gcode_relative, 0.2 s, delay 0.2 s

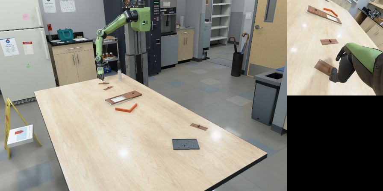R 160 -556 40, 2 9 -100, 89 -46 -3, 15, tips 17 26 107, 17 68 108, 6 44 74, -10 40 66. Base. Camera 2240 -1286 778, -79 46 -40, 52 86 -4

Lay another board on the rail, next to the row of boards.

G91 G1 X-4.6 Y-0.3 Z-16.2 A-1.8 B0.3 C-1.0 S15.3
